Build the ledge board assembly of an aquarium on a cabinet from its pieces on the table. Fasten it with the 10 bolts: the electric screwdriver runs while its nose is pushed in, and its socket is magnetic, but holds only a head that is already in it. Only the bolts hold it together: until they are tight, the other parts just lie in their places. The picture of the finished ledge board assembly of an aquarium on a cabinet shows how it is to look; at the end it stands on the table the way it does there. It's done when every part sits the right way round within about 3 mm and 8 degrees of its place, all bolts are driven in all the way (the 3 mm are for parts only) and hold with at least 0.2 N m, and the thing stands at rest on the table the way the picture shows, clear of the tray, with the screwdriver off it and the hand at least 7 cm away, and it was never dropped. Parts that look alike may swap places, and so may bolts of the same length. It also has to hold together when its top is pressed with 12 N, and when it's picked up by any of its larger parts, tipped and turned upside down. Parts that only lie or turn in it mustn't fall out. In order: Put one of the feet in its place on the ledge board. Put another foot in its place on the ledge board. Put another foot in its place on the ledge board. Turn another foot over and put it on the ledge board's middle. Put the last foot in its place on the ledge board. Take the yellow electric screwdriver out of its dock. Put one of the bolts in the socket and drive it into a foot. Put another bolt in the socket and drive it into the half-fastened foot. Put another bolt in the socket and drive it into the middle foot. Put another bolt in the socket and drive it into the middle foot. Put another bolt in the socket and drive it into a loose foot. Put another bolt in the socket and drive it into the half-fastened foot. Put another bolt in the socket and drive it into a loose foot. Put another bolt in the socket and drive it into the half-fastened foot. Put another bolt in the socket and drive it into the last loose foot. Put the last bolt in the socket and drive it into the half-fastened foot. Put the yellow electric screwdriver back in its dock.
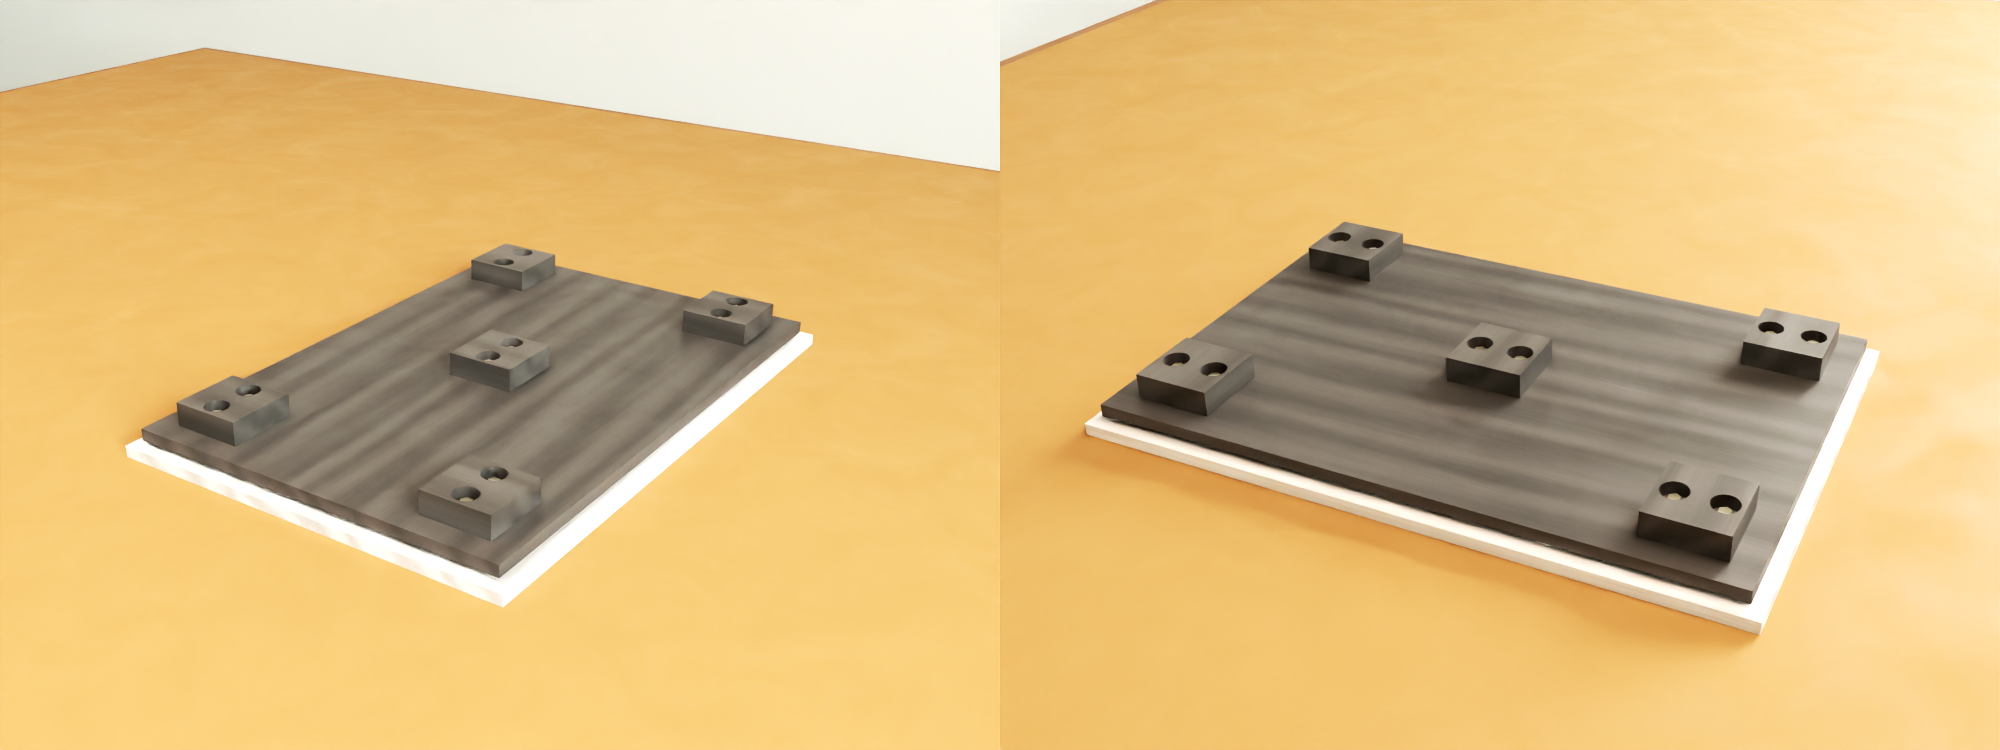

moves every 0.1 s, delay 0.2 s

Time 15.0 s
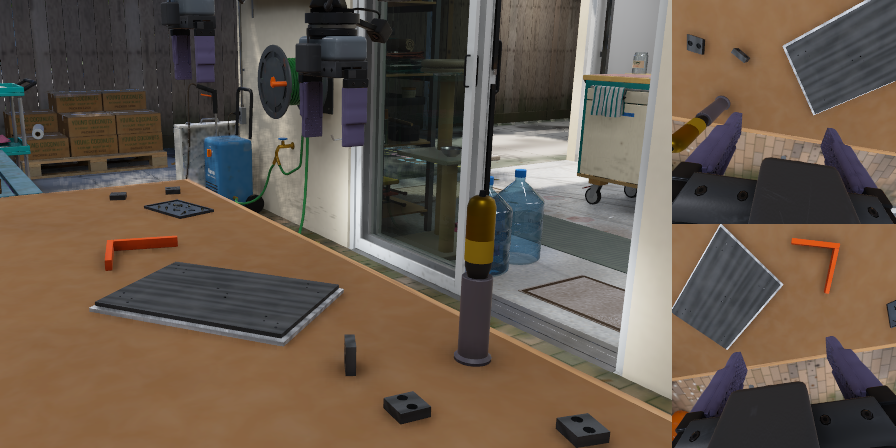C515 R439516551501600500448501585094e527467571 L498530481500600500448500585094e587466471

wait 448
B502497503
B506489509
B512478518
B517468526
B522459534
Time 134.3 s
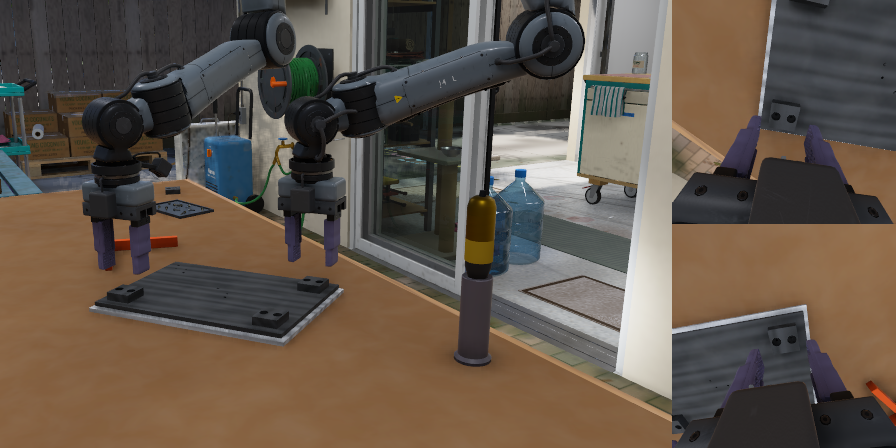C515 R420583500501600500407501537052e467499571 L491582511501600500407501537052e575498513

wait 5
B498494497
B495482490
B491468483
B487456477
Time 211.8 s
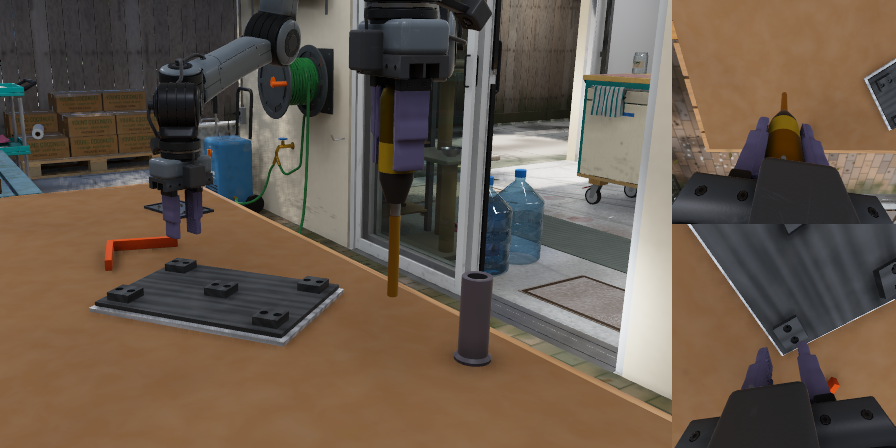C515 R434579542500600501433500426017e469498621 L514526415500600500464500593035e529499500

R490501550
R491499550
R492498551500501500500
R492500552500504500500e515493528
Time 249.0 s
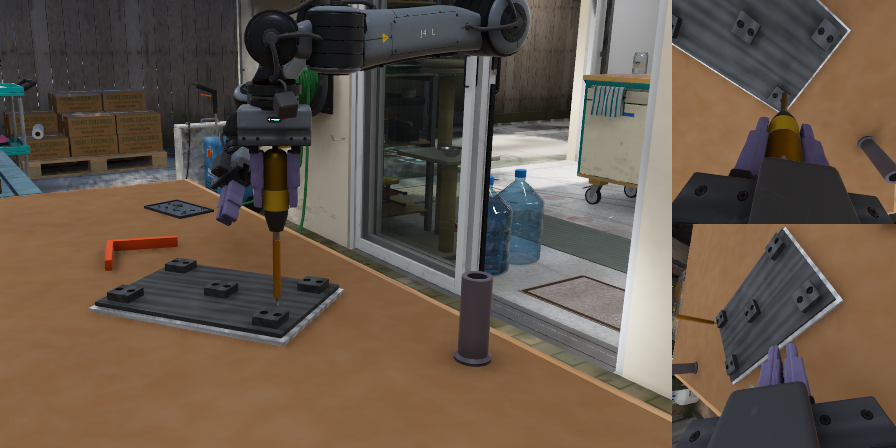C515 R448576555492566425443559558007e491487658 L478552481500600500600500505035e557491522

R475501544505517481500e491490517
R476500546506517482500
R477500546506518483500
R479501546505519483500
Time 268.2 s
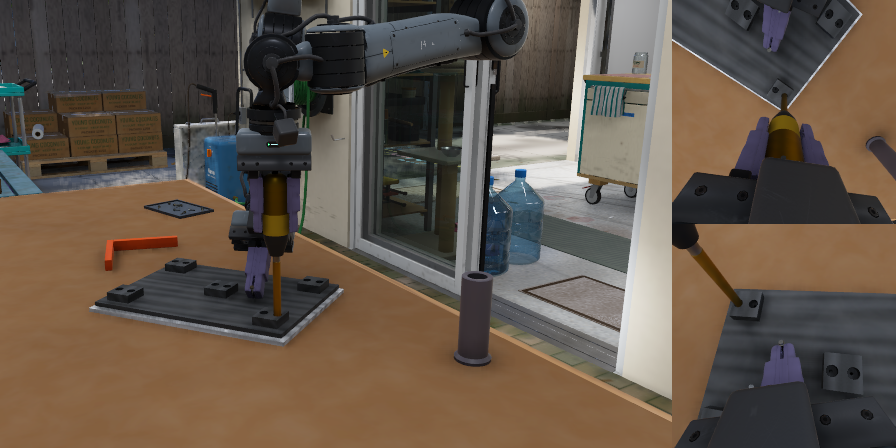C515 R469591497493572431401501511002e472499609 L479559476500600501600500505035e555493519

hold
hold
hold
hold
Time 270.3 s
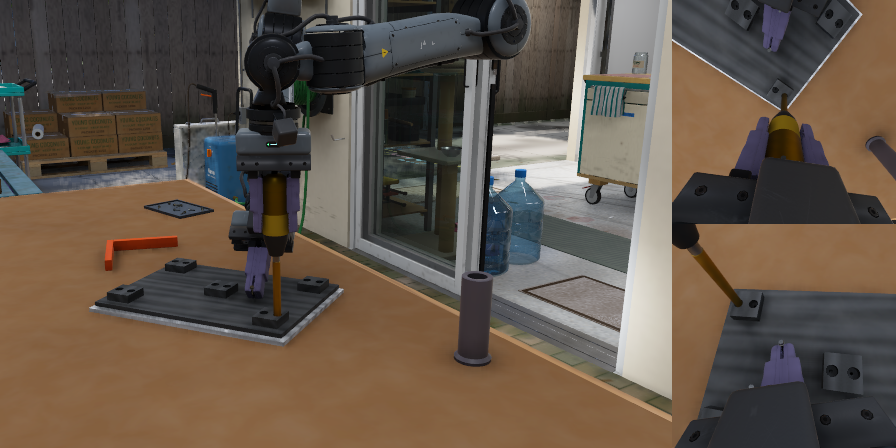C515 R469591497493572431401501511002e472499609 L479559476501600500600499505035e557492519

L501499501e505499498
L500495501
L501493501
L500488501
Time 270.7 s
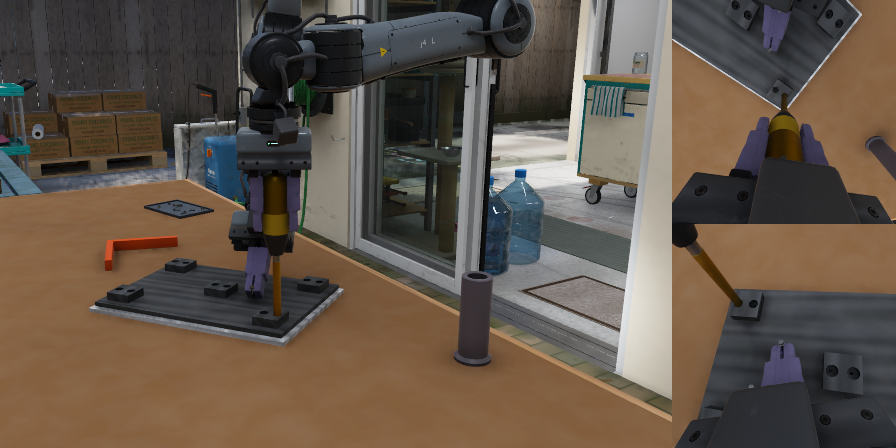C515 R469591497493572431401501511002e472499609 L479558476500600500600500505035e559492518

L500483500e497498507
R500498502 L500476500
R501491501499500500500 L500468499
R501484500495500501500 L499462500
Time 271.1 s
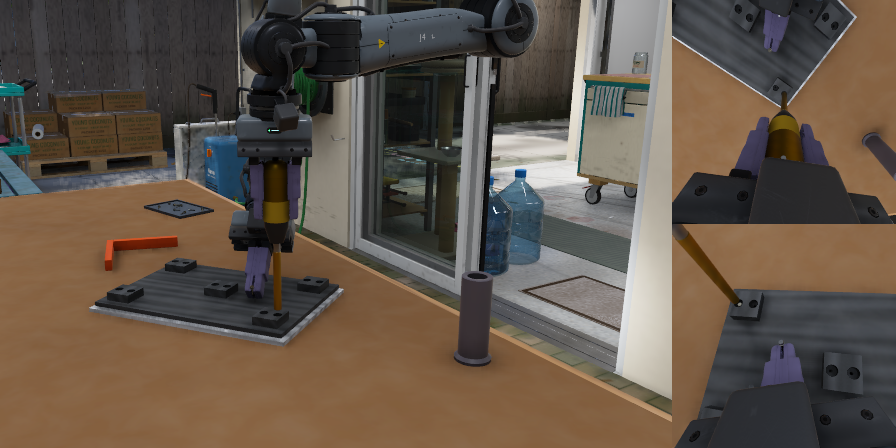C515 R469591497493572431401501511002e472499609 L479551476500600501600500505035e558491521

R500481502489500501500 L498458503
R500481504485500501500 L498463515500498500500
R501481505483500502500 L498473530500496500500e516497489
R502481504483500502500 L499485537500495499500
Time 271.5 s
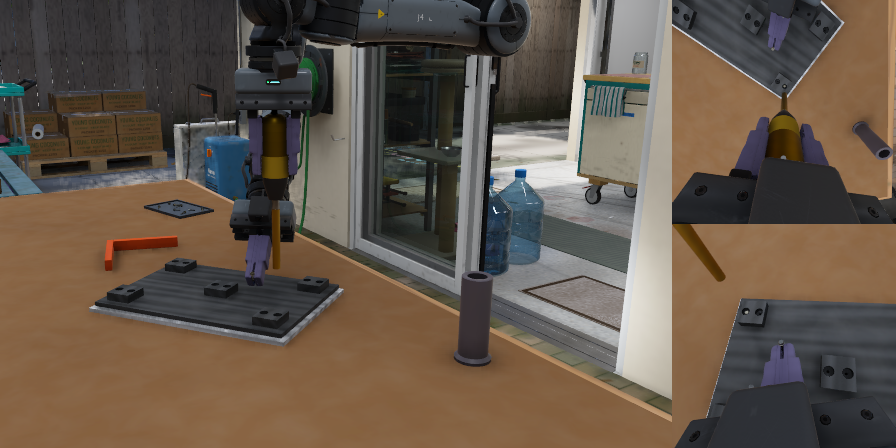C515 R469584497492564423401501511002e472499617 L479535477500600500600500506035e557491523

R502482503484500502500 L499496538501495499500
R499485504486500501500 L498501534501496500500
R499489504490500501500 L498501526
R499493502494500501500 L499501515500498500500
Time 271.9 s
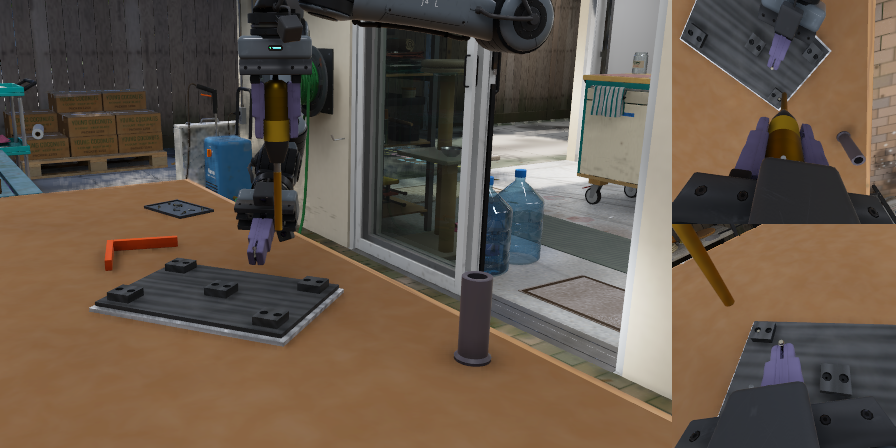C515 R469576499491543410401501510002e473499623 L478530493501600500599499513035e565489515

L500501506
hold
hold
hold
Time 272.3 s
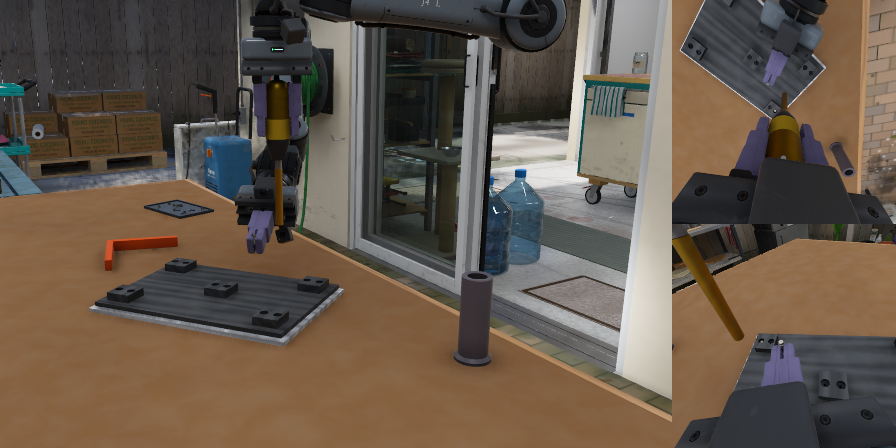C515 R469573500490536407401500510002e474499624 L478531499501600500599499515035e566489512

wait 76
L499499500
L496500500500496501500
L492501501500491501500
L488501501500487500500
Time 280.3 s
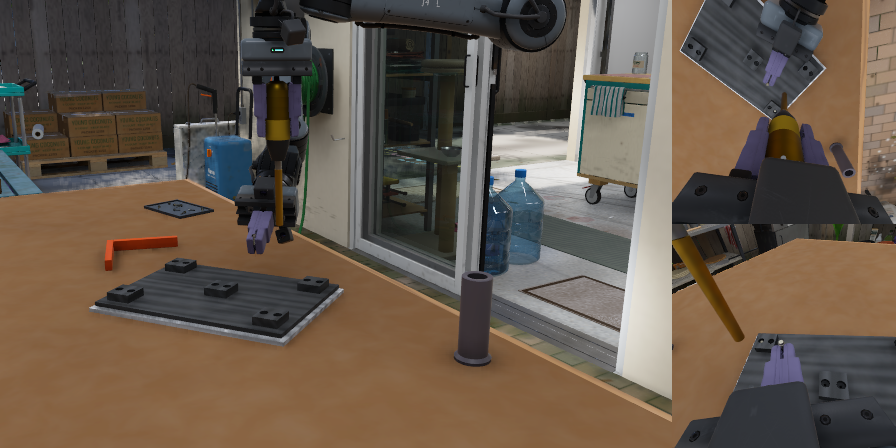C515 R469573500490536407401501510002e474499624 L477531499500600500598500518035e566489512

R500500500 L485501501500486500500
L485501501500485500500
L487502501500486500500
L491504500500490500500
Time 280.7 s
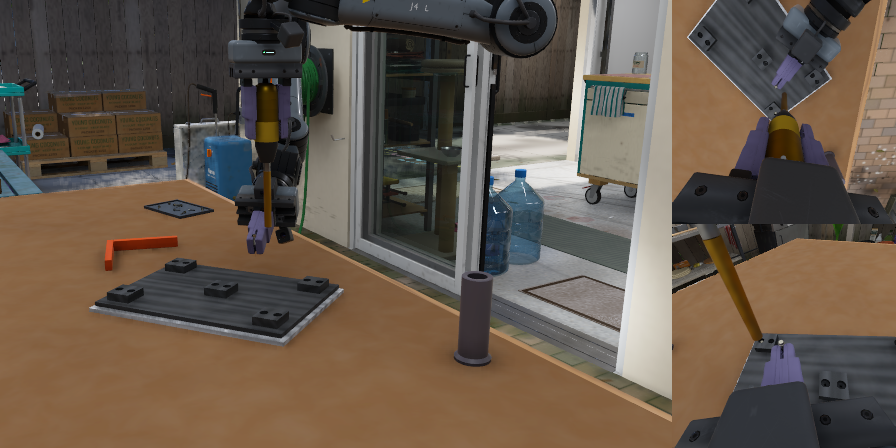C515 R469573500490536407401500510002e474499624 L472532500500600500592500538035e561492509

L495506500500495500500
L499504501
R500499500 L501502501
L500501501
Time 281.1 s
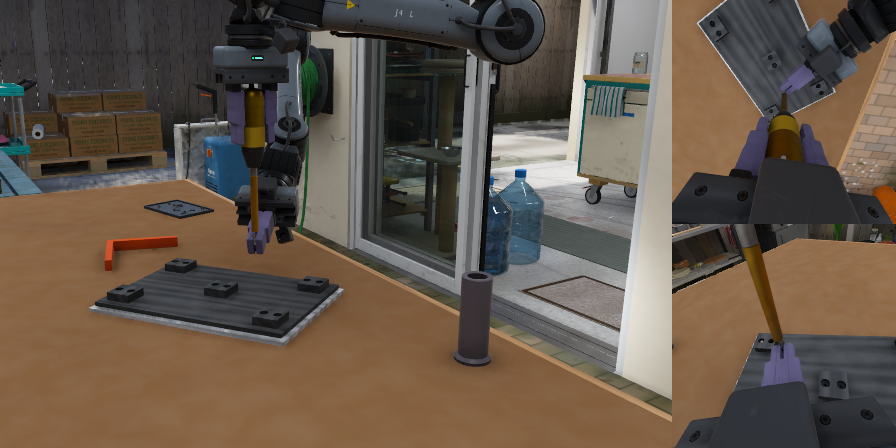C515 R469573500490536407401501510002e474499624 L469534500500600500588500547035e558493507

R500500500 L498500502
L498500500
hold
L500499498
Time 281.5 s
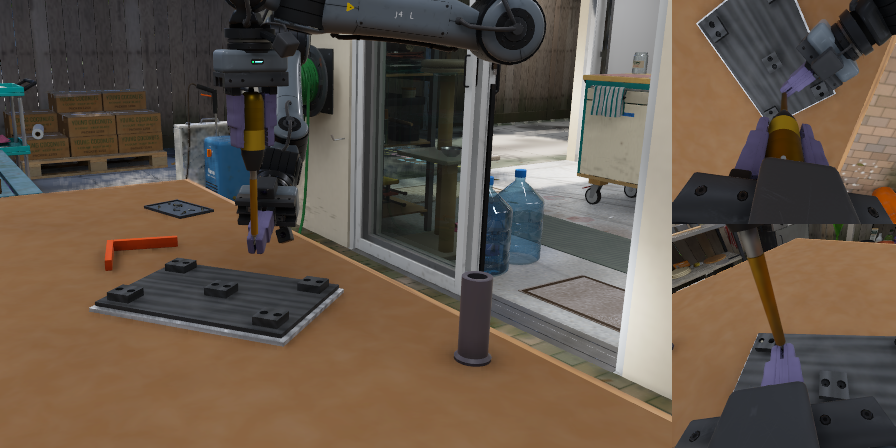C515 R469573500490536407401500510002e474499624 L469535500500600500588500547035e558494507

L500499498
L501499499
L502499500500502500500
L501500500500503500500
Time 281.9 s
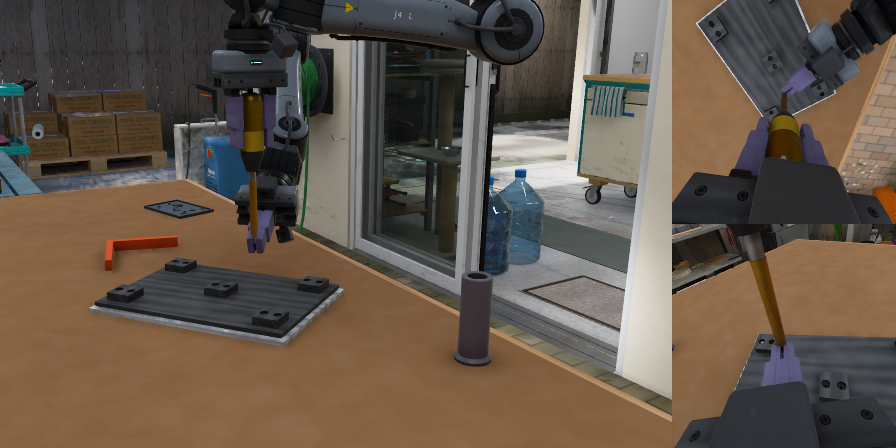C515 R469573500490536407401501510002e474499624 L469535500500600501588500547035e558493508

L500500501
hold
L499500500500499499500
L499500500500497499500
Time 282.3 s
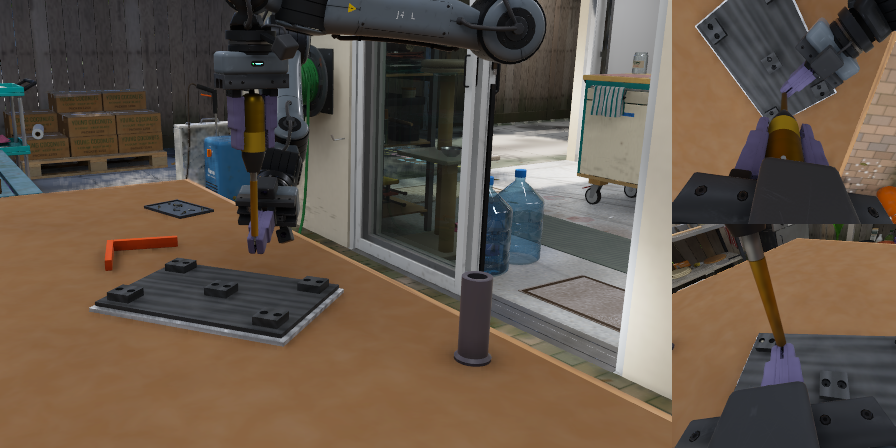C515 R469573500491536407401500510002e474499624 L469535500500600500589500545035e559493508

L499500499500496500500
L500500499500497500500
L500500500500497500500
L500500500
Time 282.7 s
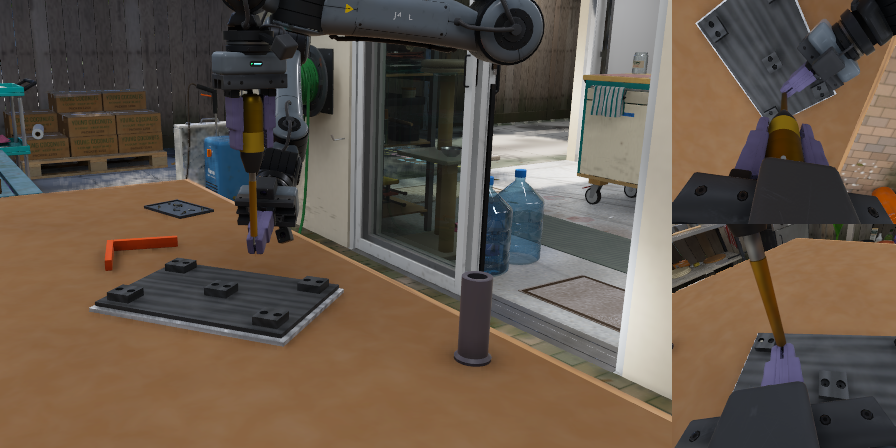C515 R469573500491536407401500510002e473499624 L469535500500600501587499549035e558494508

hold
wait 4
R500499500499500500500
hold
hold
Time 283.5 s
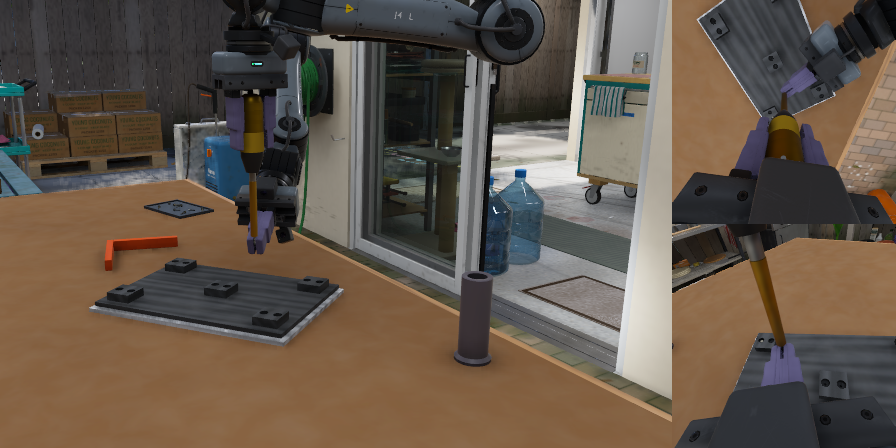C515 R469573500490536407401501510002e474499624 L469535500500600501586499550035e558494508

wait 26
R500500500500500500514 L500499500
R500500500500500500512
R500500500
hold
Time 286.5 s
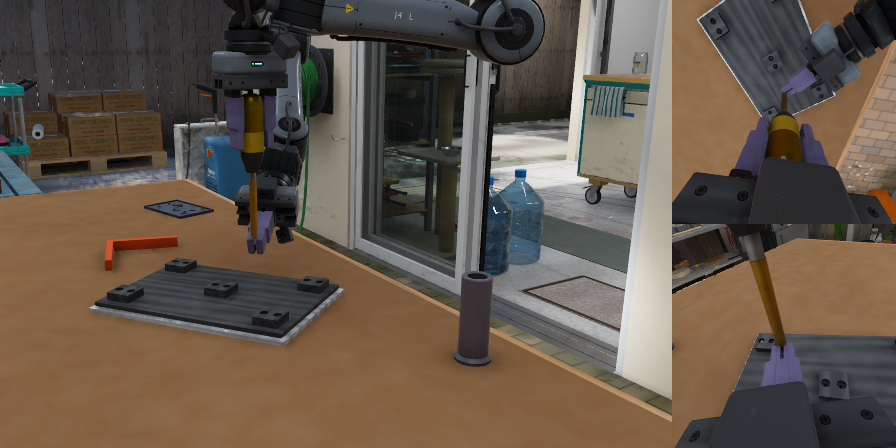C515 R469573500490536407401501510002e474499624 L469535500500600501586500550035e558493507

hold
hold
R500500503
R499499510501501498500
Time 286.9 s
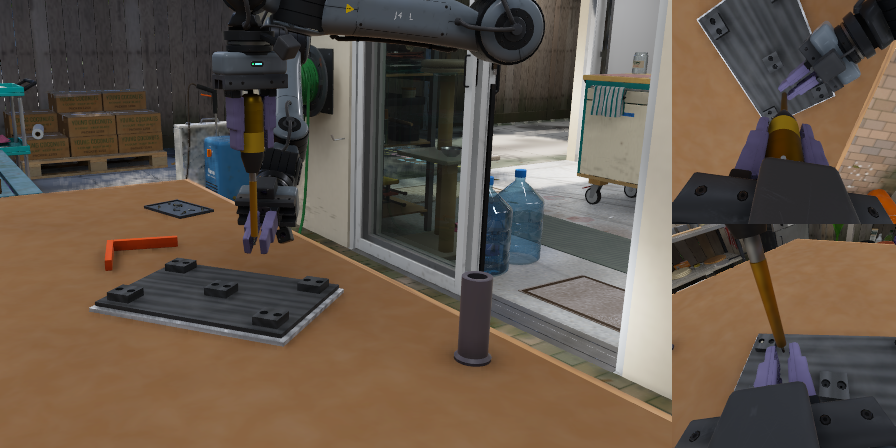C515 R469573500490536407401501510014e474499624 L469535500500600501586499550035e558493508

R495498520502504495495e497497520 L499500498
R485499531503508489500 L499501492
R473500535505513484500 L499503485
R461501533506516481500 L501512478
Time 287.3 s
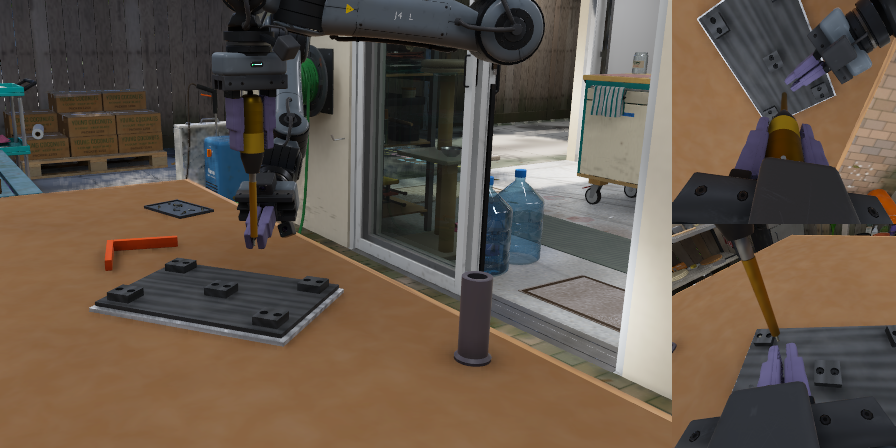C515 R465573511487541410403512520007e473497632 L468536497500600501586499550035e558494508

R455502530506518479500 L503522473
R453503529506519478500 L505527472
R454503529506519479500 L505526477
R455504528506519479500e490493513 L503521486
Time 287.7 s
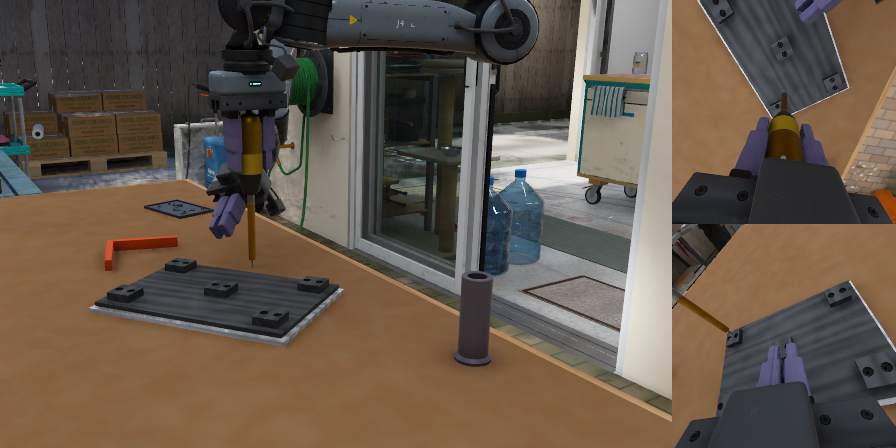C515 R445574525478555419421539548007e472494643 L470546486500600501586499550035e556494513

R455504527505520479500 L501513494
R452502527504521480500 L500505498
R453503529504522481500
R453503530503523482500
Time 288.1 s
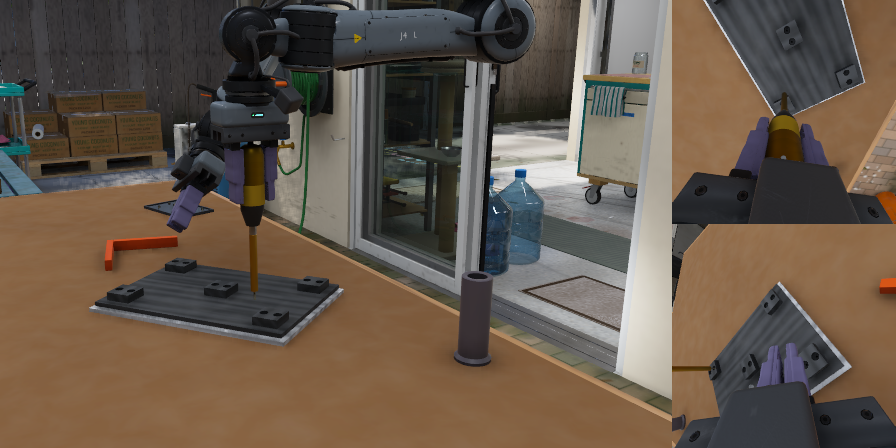C515 R424575538474568431455554571007e468492648 L470551483500600501586500550035e556493513

R457504532502524482500
R468503538501525482500
R481503546501525483500e505493517
R494502553500525484500
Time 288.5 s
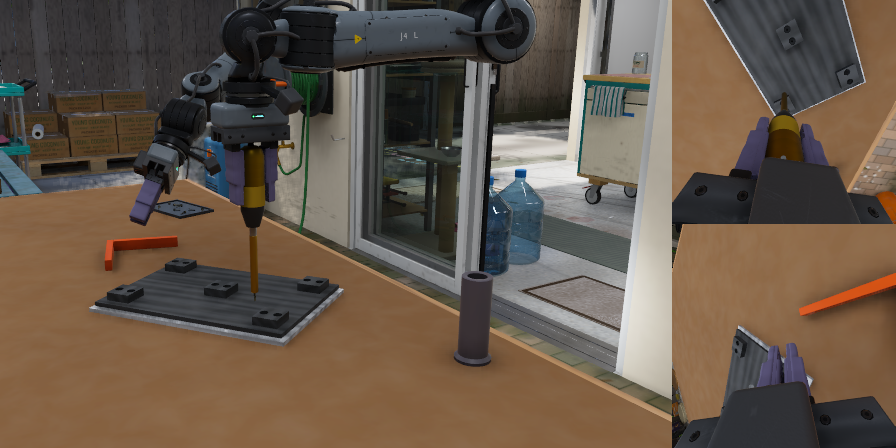C515 R409576551471576442494559580007e467491651 L470551483500600501586500550035e556493513

R502501556499526484500
R506503555498526485500
R505504552498526486500
R504503551497526486500
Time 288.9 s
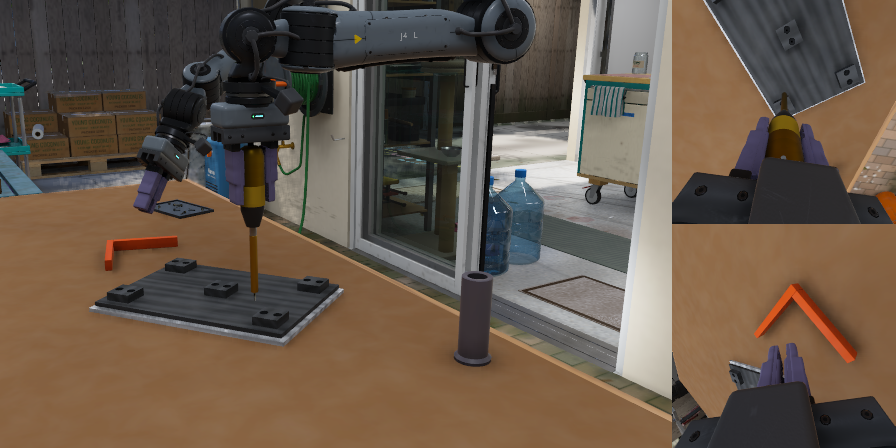C515 R409578579470583454545555570007e475486662 L470551484500600501586499550035e556494513

R504502553497527486500e515486519
R504501553498526485500
R503501553498526485500
R502502553497527486500
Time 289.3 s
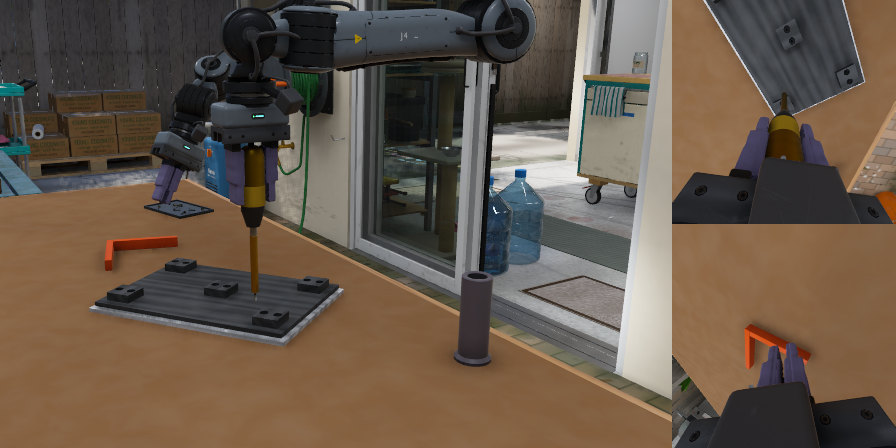C515 R411578600471588462576545546007e483480670 L470551484500600501586499550035e556493513

R503503553497527487500
R502502552497527487500e515497503
R502501552497527486500e520506492
R503501552497528486500e520513483
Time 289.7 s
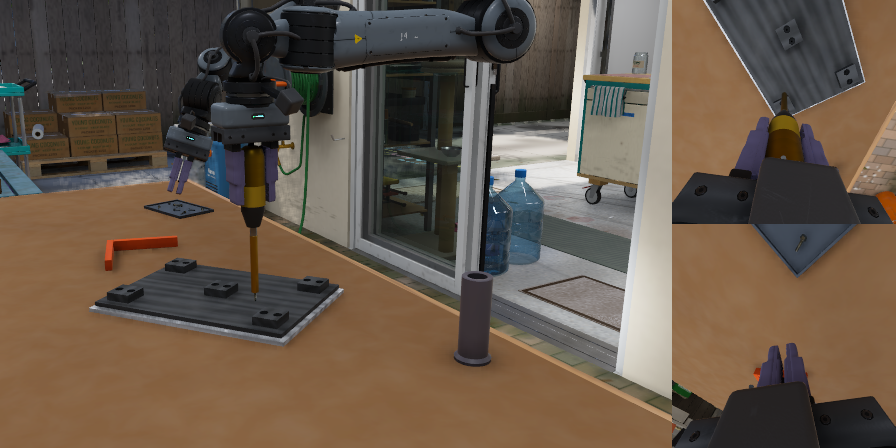C515 R413579627476592469597526502007e489476673 L470551484500600501586499550035e556493513

R503506550498528487500e513517476
R503518540498526488500e502522469
R503527525498523489500e493524466
R501526510499516492500e490521470
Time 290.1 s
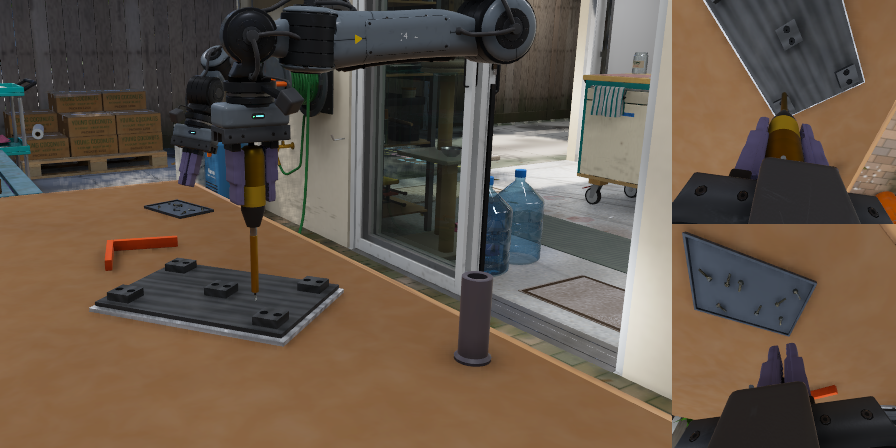C515 R415583646482595473594508466007e495483663 L470551484500600501586499550035e556493513

R500520501500509495500e492514478
R499510499
hold
hold
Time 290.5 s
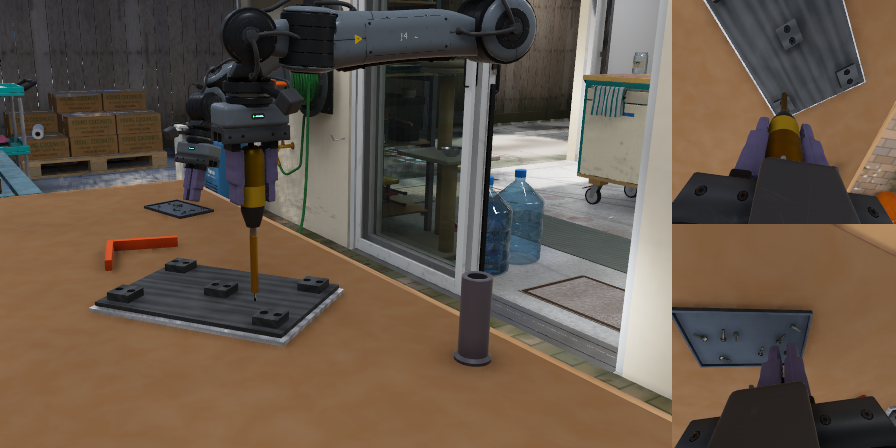C515 R415591648486596475587500450007e491490654 L470551483500600501586500550035e556493513

hold
hold
R500501500
hold
hold
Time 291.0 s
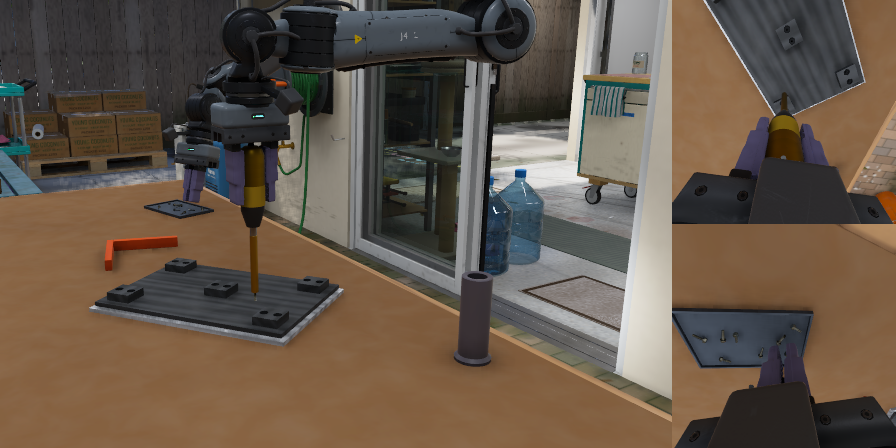C515 R415591648486596475587500451007e491490654 L470551484500600501586499550035e556493513

hold
hold
hold
hold
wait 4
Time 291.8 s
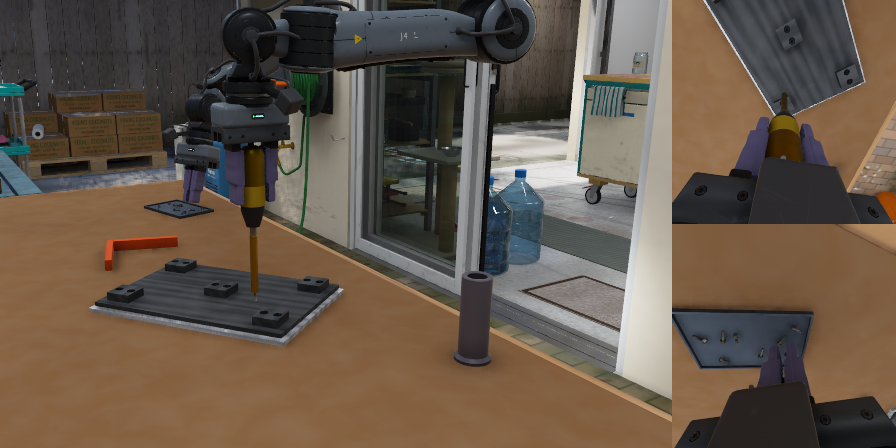C515 R415591648486596475587500451007e491490654 L470551484500600501586499550035e556493513

hold
hold
hold
hold
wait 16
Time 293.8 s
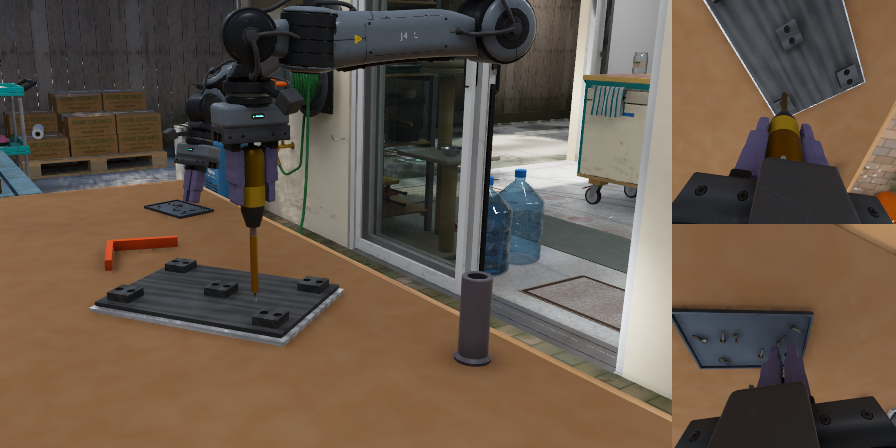C515 R415591648486596475587500451007e491490654 L470551484500600501586499550035e556493513

hold
hold
hold
hold
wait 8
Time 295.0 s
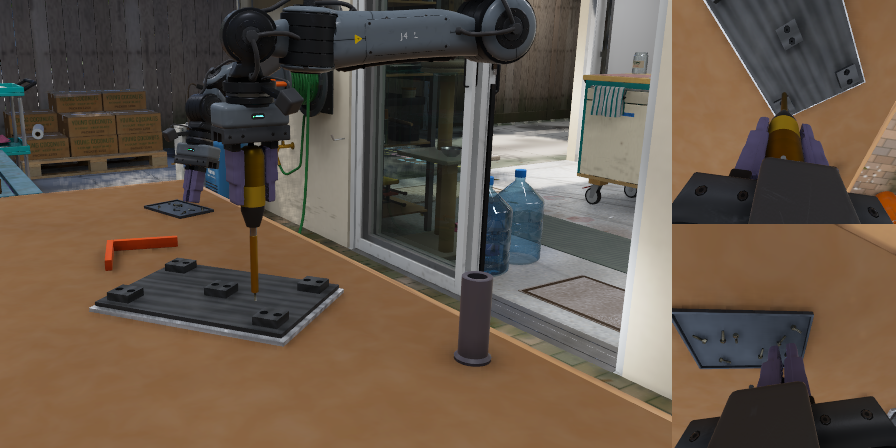C515 R415591648486596475587500451007e491490654 L470551484500600501586499550035e556493513

hold
hold
hold
hold
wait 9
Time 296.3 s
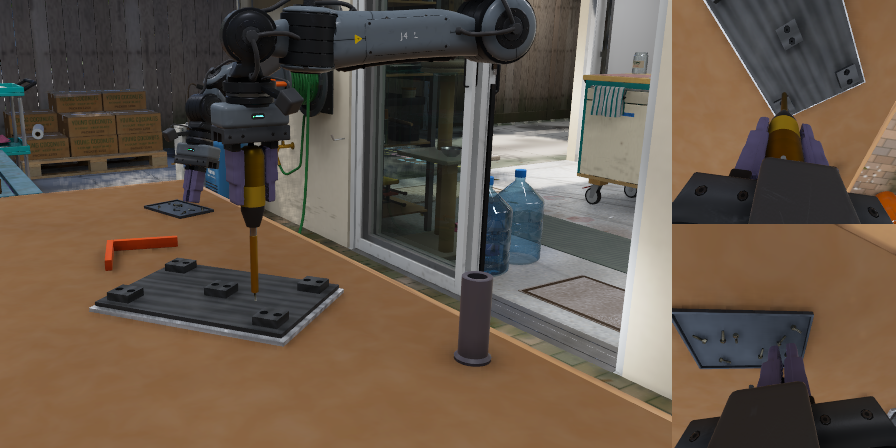C515 R415591648486596475587500451007e491490654 L470551484500600501586499550035e556493513

hold
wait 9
R498500497 L502500497
R496500492e499504491 L505501493
R494501486e498508485 L507502489
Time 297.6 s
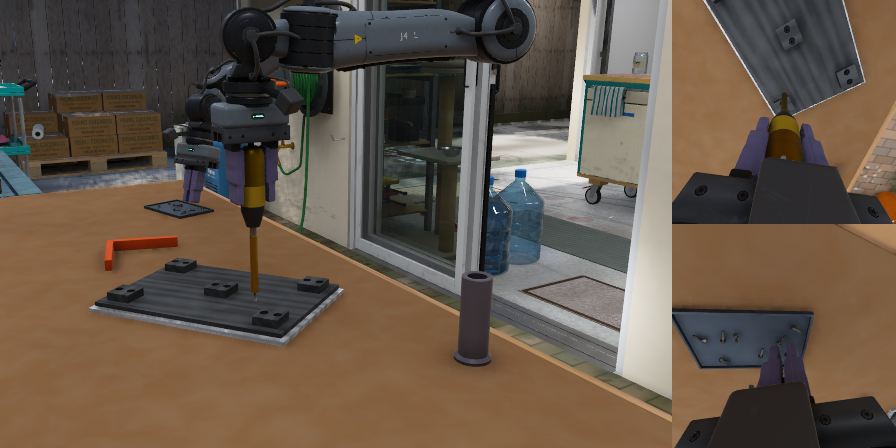C515 R415591648486596475587500451007e491490654 L470551483500600501586500550035e556493513

R492503482e497509482 L508502486
R491504484e495508482 L507504488
R493505488500499500500 L503505494
R496506492e496505489 L501505498499500500500
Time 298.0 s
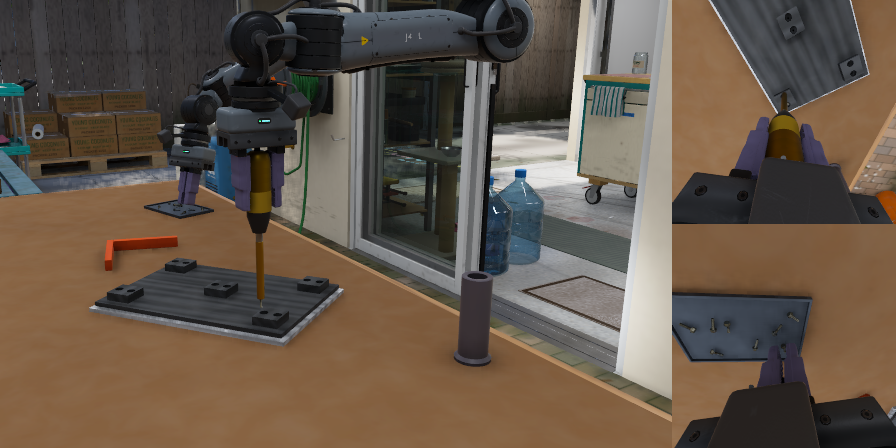C515 R412592642486596475587500451007e490493647 L474553479500600501586499550035e556493517

R498506497 L500503500
R500505498e499503491
L500500501
R499502500e500502494 L499500501
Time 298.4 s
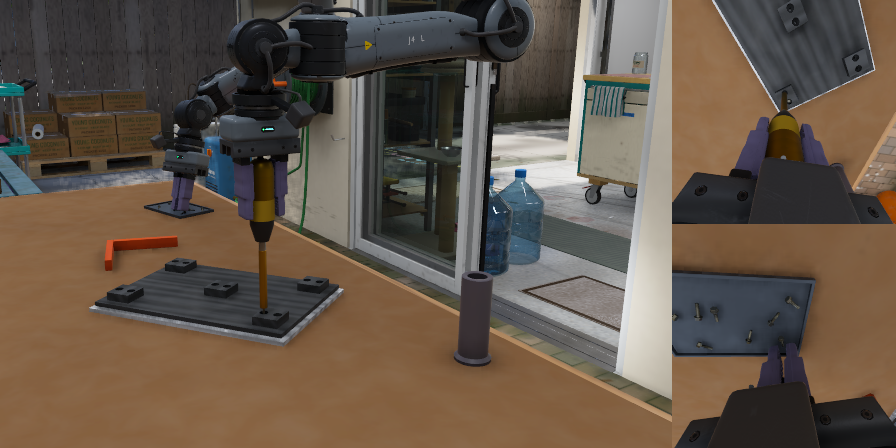C515 R410595639486596474588500452007e488495643 L474555477500600500587500550035e556493515

hold
R500502499 L500500499
L502499499
R499501500 L502499500
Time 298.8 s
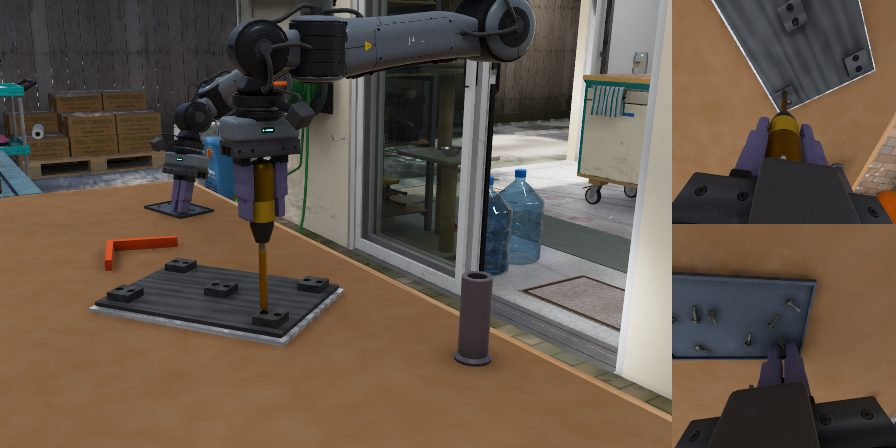C515 R410595639486596474588500452007e488495641 L474555478500600500587500550035e556493516

R500502499 L502499501
L500499502
L498500501
L498500499
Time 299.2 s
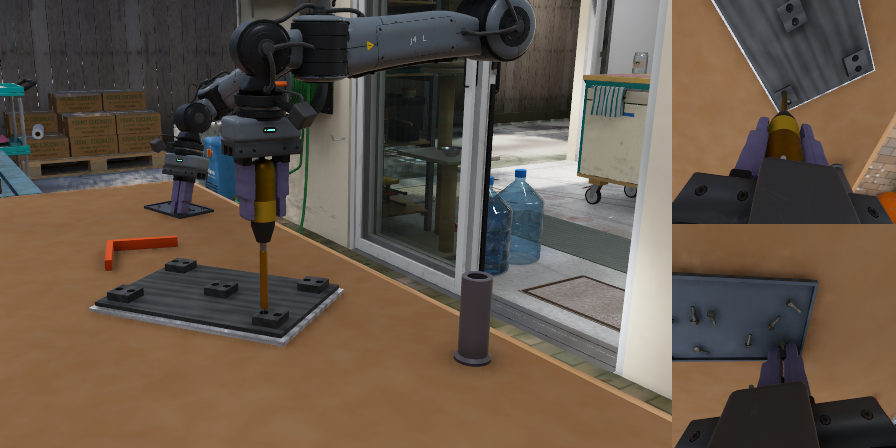C515 R410596639486596475588500452007e487495641 L474555478500600500586500550035e557493515

L498501498
L500500497
L502498498
hold
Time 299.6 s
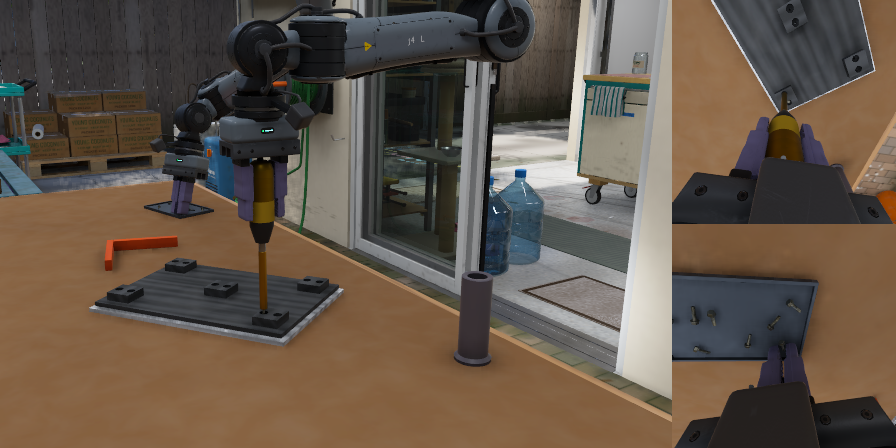C515 R410596639486596475588500452007e488495641 L474556478500600500587500550035e556493515

L500500500
hold
R501501499500500500493
hold
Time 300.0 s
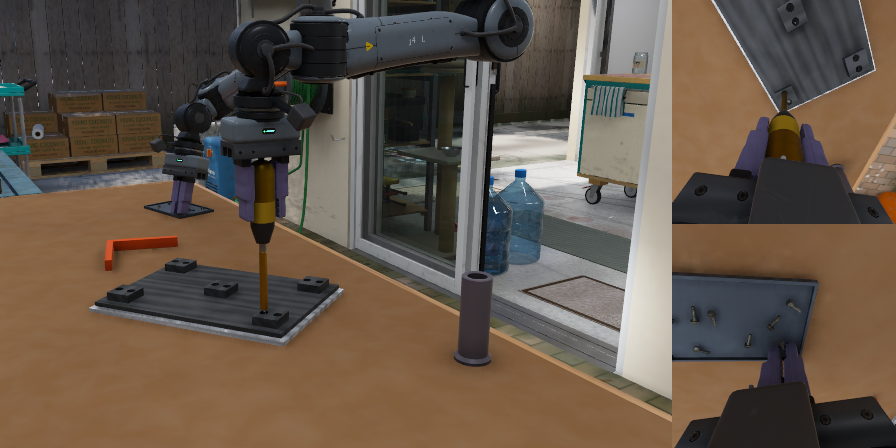C515 R410596639486596475588500452007e488495641 L474556478500600500587500550035e556493515

L500499500
hold
hold
hold
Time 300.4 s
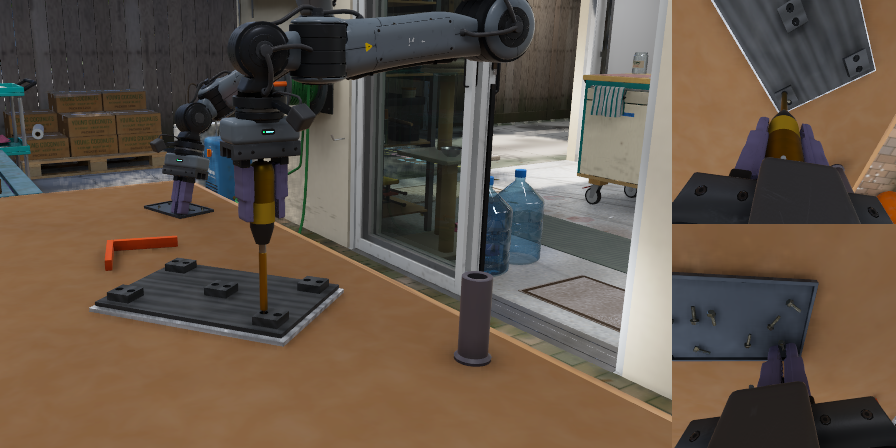C515 R410596639486596475588500452002e488495641 L474556478500600500586500550035e556493515

hold
L500499499
hold
hold
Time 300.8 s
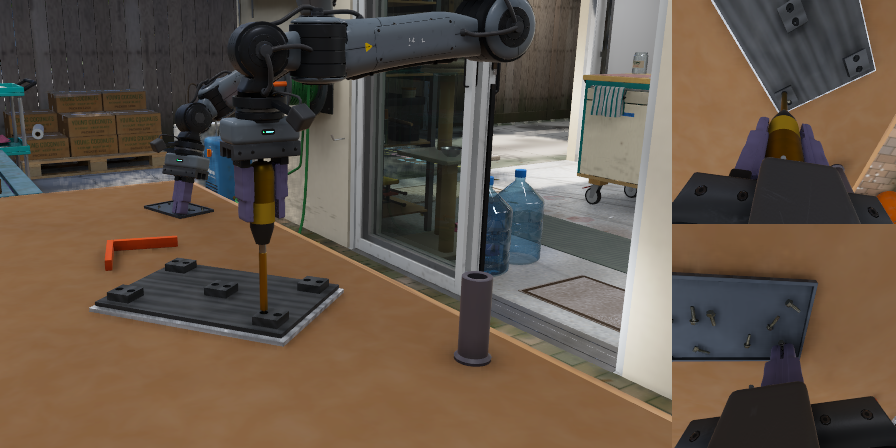C515 R410596639486596475588500452002e488495641 L474556478500600500587500550035e556493515

hold
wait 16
R500497499
R500489500500499500500 L500501500
R501476501500494502500 L500502500
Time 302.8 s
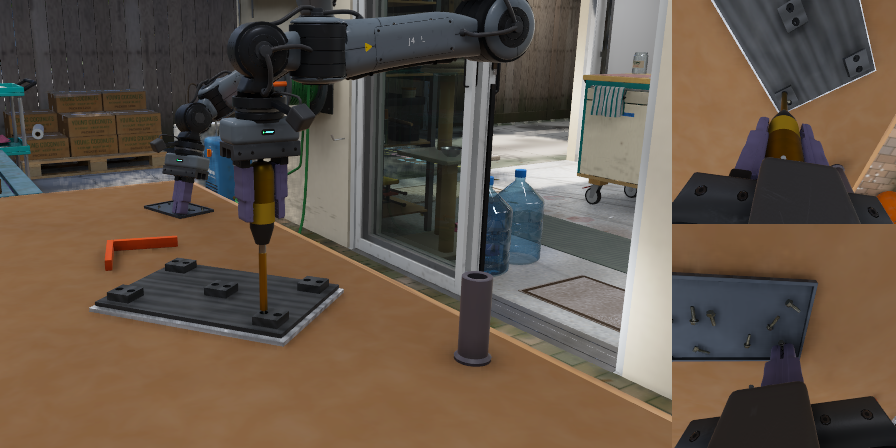C515 R410595639486596475588500452002e488495641 L474556478500600500586500550035e556493516

R502464500500486504500 L500502500
R506466490500479506500 L501503500
R511478475499474507500 L501503500
R516489461499471509500 L501503500
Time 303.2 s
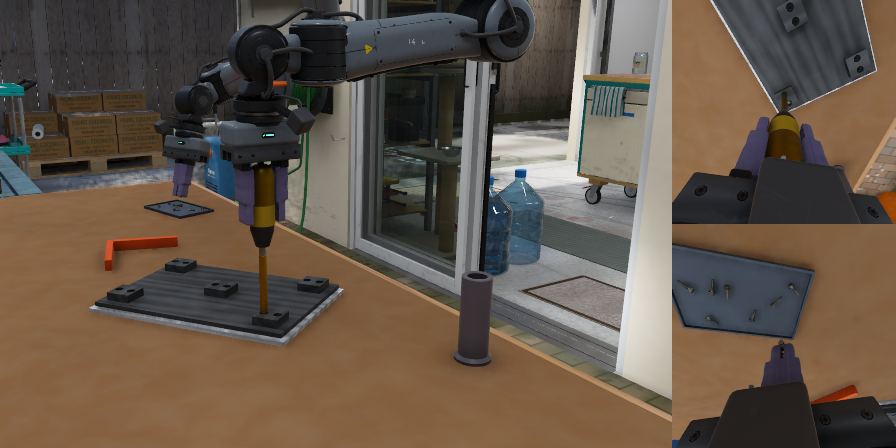C515 R411582638485595473595506469002e493494643 L474557478500600500586500550035e556493515

R519496455499471510500 L501505500
R521499453499471510500 L502505500
R520499452499471511500 L501505500
R520499451500471511500e515495502 L501505500
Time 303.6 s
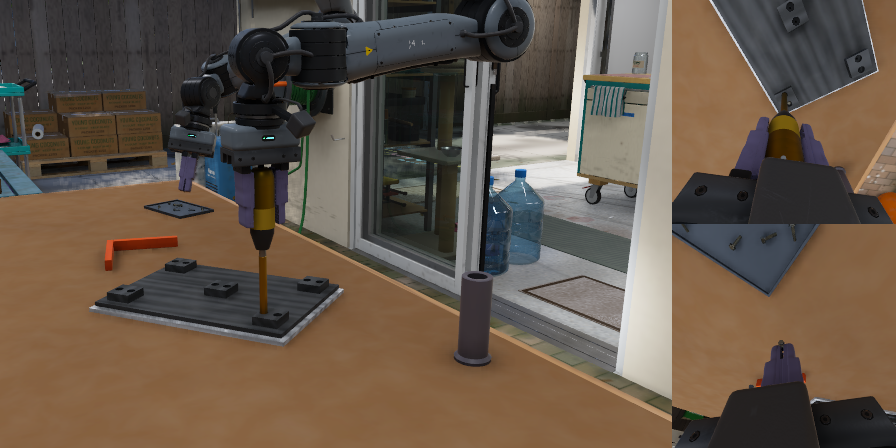C515 R420579616486592464596522519002e502492643 L474558478500600500587500550035e556493515

R520499451500471511500
R520498452499472512500 L501505500
R521499452499472513500
R521500453500472513500 L502505500
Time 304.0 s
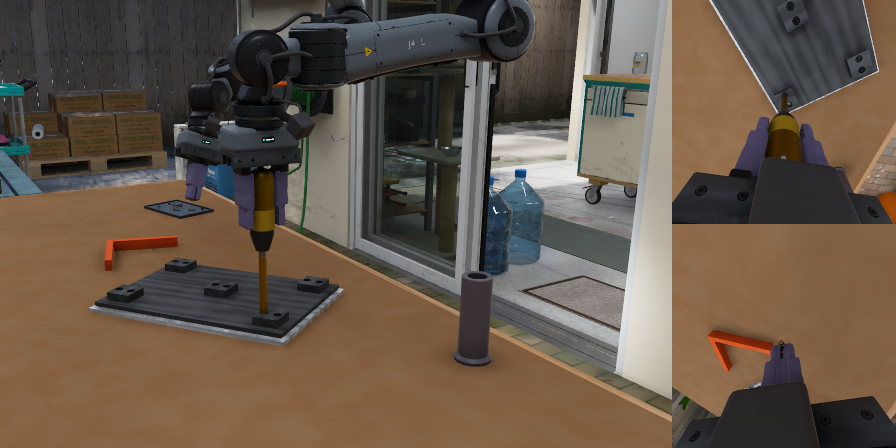C515 R427579596486590459577536553002e507491644 L474558478500600501587500550035e556493515

R519500453500473514500
R519500453499473514500 L502505501
R521500453499473515500
R521500454499473515500
